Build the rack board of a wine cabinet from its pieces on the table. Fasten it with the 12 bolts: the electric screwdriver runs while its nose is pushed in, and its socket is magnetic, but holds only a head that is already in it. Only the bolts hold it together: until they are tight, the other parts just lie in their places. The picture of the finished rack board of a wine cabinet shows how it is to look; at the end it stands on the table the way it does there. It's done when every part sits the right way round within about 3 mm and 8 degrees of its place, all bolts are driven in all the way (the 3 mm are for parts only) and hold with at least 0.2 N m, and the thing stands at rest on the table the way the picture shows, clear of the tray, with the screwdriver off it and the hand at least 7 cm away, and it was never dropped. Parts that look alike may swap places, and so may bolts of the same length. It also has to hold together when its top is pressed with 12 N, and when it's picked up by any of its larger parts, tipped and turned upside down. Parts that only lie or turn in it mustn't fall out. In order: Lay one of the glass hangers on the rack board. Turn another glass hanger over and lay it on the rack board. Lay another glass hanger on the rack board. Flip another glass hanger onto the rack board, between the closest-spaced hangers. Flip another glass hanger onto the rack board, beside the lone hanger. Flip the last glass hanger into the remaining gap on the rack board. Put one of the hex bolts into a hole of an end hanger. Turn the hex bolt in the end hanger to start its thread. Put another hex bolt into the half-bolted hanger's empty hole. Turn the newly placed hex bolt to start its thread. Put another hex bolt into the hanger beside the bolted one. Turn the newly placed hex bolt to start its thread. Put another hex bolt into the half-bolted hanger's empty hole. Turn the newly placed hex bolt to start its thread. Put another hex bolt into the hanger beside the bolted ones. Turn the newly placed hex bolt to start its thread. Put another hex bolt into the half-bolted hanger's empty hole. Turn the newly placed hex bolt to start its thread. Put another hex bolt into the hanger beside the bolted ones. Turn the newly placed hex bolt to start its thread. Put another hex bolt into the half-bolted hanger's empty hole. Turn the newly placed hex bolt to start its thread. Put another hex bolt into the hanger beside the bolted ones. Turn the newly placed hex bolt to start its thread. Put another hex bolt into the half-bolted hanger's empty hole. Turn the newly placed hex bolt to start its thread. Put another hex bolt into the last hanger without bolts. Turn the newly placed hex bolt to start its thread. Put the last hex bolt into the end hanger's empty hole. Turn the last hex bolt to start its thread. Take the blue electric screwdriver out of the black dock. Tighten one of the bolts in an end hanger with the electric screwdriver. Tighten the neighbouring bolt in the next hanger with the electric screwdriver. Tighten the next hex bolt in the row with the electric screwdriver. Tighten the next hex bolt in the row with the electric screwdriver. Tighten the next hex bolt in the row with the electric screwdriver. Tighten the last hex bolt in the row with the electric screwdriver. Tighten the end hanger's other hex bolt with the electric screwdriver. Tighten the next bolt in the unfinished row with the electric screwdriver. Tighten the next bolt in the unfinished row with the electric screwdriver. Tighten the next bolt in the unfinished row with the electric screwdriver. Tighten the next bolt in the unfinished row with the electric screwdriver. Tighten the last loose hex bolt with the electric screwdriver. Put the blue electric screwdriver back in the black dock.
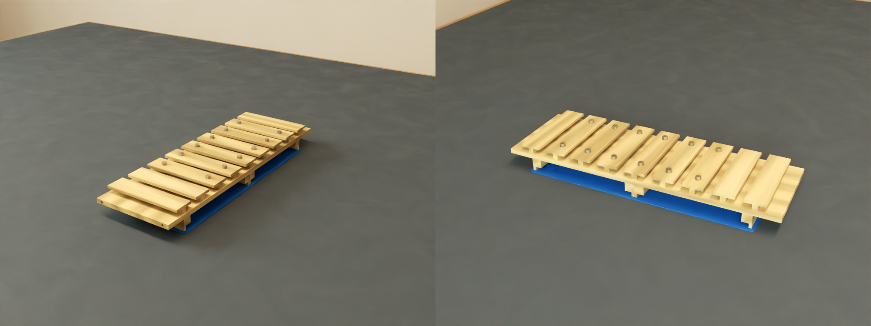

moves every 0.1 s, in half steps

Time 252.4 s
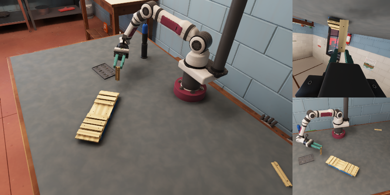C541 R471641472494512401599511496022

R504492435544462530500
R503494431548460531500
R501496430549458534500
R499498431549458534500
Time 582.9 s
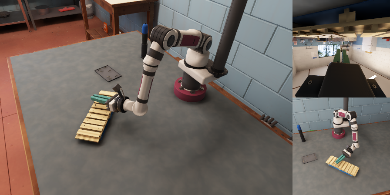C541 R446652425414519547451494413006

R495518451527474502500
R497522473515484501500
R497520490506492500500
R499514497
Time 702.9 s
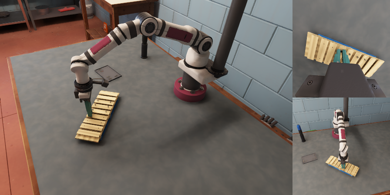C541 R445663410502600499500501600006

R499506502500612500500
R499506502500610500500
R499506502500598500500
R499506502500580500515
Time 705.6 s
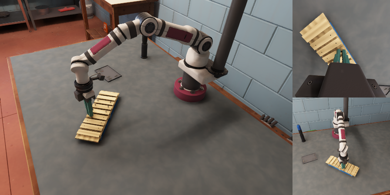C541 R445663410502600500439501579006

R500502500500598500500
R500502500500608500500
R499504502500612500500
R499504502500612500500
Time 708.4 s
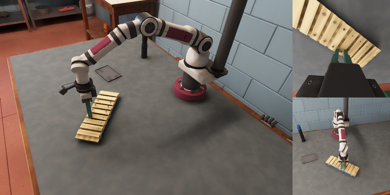C541 R445663409498600500531501405016

hold
hold
hold
hold
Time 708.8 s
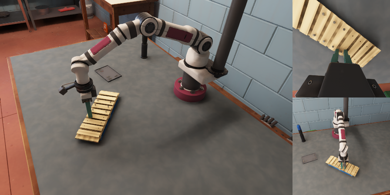C541 R445663409498600500531501405016

hold
hold
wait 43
R500496500
R502488501
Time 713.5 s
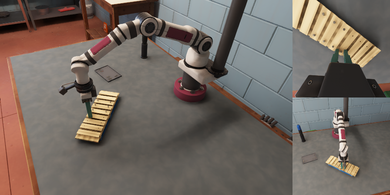C541 R445663409498600500531501405016

R500480504500498500500
R499474515500488500500
R497474531501472498500
R493478553499450497500
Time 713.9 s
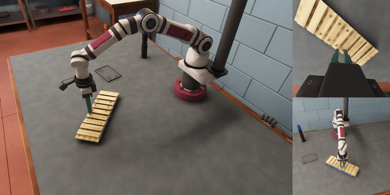C541 R445658412498600500539501408016

R490484571500428496495
R493490591498408495500
R497492604497394497500
R501496608495388496500
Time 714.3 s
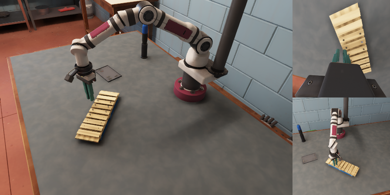C541 R444656430501600498585498447011

R504500607495388496500
R510502607493386497500
R514500604492386499500
R518498603492386499500
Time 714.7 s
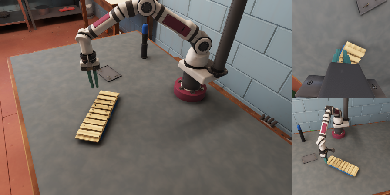C541 R445656452505600495597496525011

R521498600491388501500
R528500599489386500500
R534502595489386502500
R539502592488386504500
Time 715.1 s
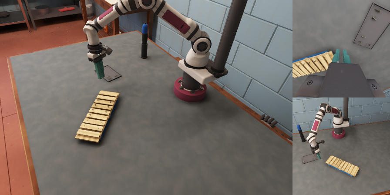C541 R450655473509599492550502587011

R543506589488388504500
R546512586487388506500
R548520583486392508500
R546526571487404506500
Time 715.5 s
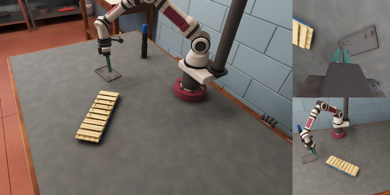C541 R459658490511599490474513596011

R539528556490420505500
R528532534494444504500
R519534518497466503500
R510528508499484502500
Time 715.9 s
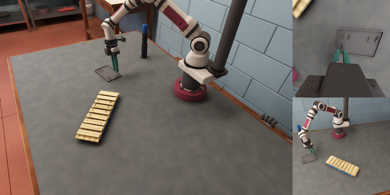C541 R465664498513599489436517575011

R503522503
R500512500
hold
hold
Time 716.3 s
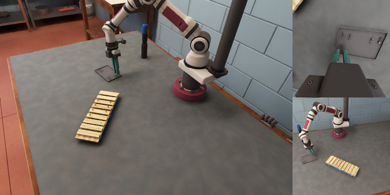C541 R465667498513599489434516574011

hold
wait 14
R501506498
R501510498
R503514497
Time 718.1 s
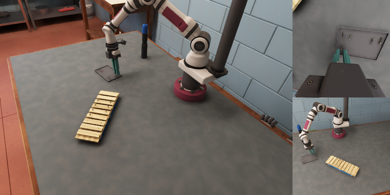C541 R466668498513599489434516574011

R503514497
R501512496
R499508497
R498506499
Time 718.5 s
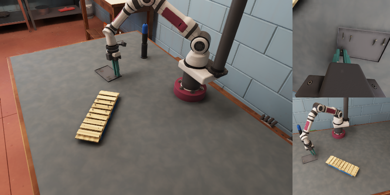C541 R466671497513599489435517574011

R499506502
hold
R499504502500500500490
hold
hold
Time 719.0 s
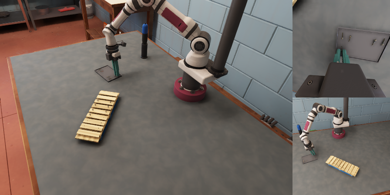C541 R466671498512599489435516574006

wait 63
R503502499
R503496499
R502484501
R501468503
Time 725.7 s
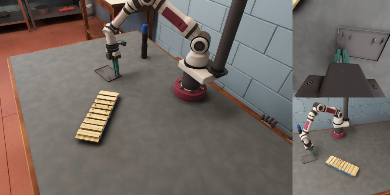C541 R466668498512599489435516574006

R501456496502498501500
R497446480509492499500
R496444460518486498500
R495448440529478498500
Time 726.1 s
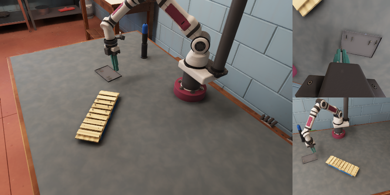C541 R465658492512599499430509570006

R496458426537470497500
R494470414542466497500
R493478407546464498500
R494486404546462496500
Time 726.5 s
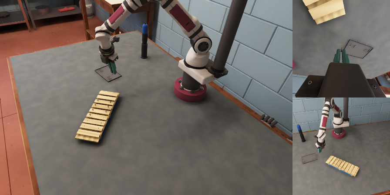C541 R464651475510594533414491551006

R494494404546462496500
R495500406546462496500
R493500407548460499500
R492500403548460499500
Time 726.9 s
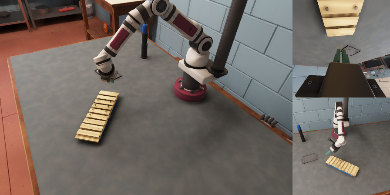C541 R463651455498577564404480520006

R492502398548460499500
R492502398550460498500
R489502399550460498500
R490504398550458498500
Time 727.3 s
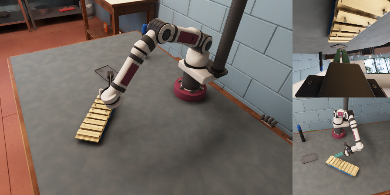C541 R461651434478550584403480486006

R492504398550458498500
R492506403550460498500
R493508412546464498500
R494512427537468497500
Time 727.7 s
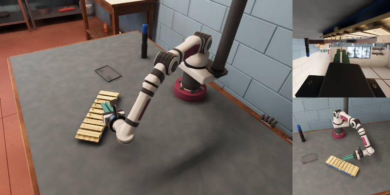C541 R460652414455522587411491456006

R494514444529474498500
R494520466520484499500
R496524483511492500500
R498520495505496498500
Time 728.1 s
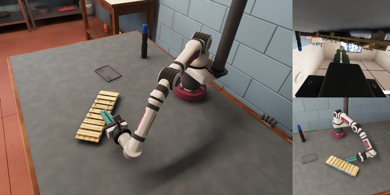C541 R460656407447511584416497446006

R498512499
R497508501
R499508504
R499506502
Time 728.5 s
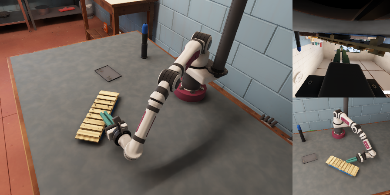C541 R459657407446511583416498446006

hold
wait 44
R500502500
R500504500
R501504498
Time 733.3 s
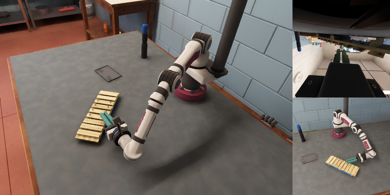C541 R459658407446511584416498446006

R501504498
R501504498
hold
R500502500
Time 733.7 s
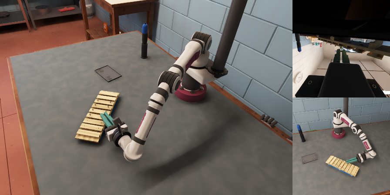C541 R460659407446511584416498446006

R500502500
R500504500
hold
R500504500
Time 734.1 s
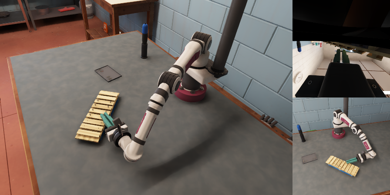C541 R460659407446511584416498446006

R500504500
R499504502
R499504502
R499504502
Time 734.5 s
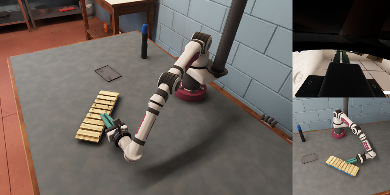C541 R460660407446511584416498446006

R500504500
R500504500
R500504500
R500504500
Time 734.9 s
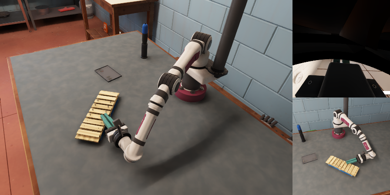C541 R460661407446511584416498446006

R500504500
hold
hold
hold
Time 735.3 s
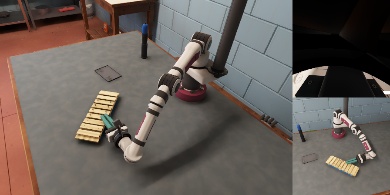C541 R460661407446511583416498446006

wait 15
R500500500500500500515
R500500500500500500506
hold
hold
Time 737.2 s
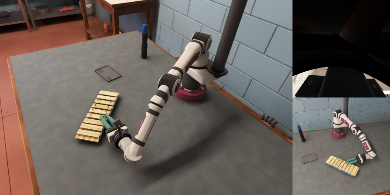C541 R460661407446511583416498446012

R500500500498500499500
R500494500491500495500
R498488499481500488500
R498488499471500480500
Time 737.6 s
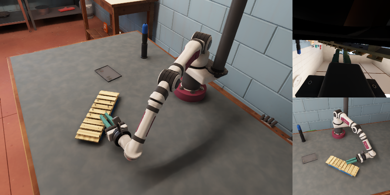C541 R459660407446518582416498446012

R502492501463500475500
R503498499454500469500
R503500499450502468506
R500502500449502465500
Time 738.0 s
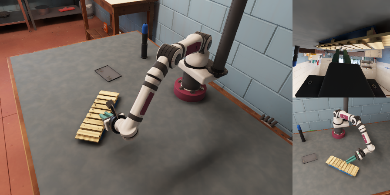C541 R460660407453551572416499446012

R500502500447500465500
R500504500447500465500
R500504500449500465500
R500506500449500465500
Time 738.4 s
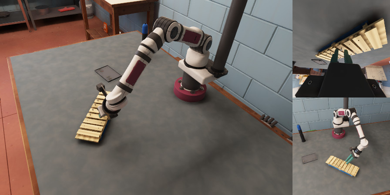C541 R460661407470583547416500446018

R500504500449500465500
R500504500450500468500
R500504500454500469500
R500504500463500475500
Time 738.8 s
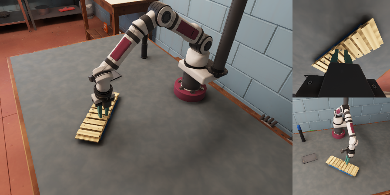C541 R460662407491598516416501446018

R501502498471500480500
R501500498483500489500
R502500501
hold
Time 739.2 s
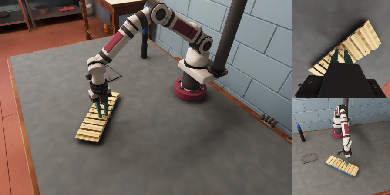C541 R460662407499600502416501446018

hold
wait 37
R498502499
R499504497
R499504497500500500482
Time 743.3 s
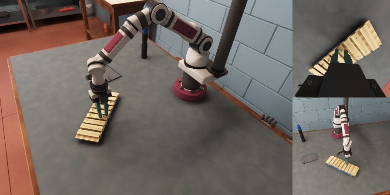C541 R460662407500600502416501446018

hold
hold
hold
hold
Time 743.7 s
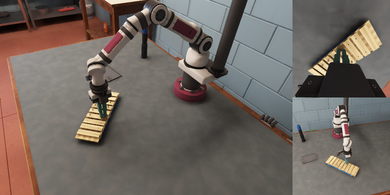C541 R460662407500600502416501446006

hold
hold
R500502500
R501504498500510500500
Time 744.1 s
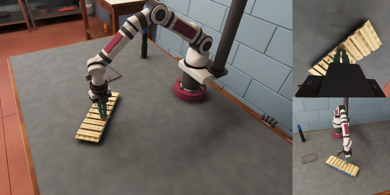C541 R460662407500600502416501446006

R501504498500536500500
R501504498498564499500
R501504496498590499500
R501504496500608500500
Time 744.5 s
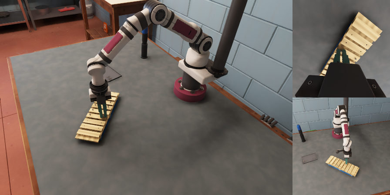C541 R460662407501600502401501483006

R501506496500614500500
R500506496497614501500
R500506496497616501500
R498506495497616501500
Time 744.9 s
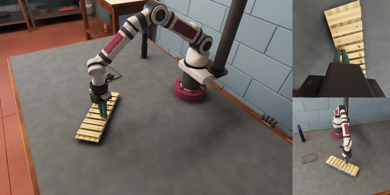C541 R460662407502600502420500560006

R498506495497616501500
R497506497497616501500
R495506496497616503500
R495506496499616504500
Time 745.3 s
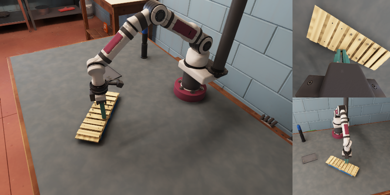C541 R461662407502600500489500599006

R494506498499614502500
R496506499499614502500
R496506500499614502500
R496506500501610503500
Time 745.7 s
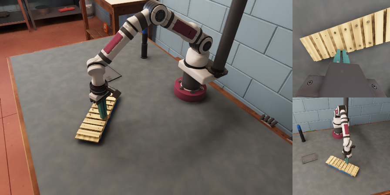C541 R461663407501600499564500577006

R496506500501594503500
R497506503501568503515
R497506503499534502510
R499504504499502502500
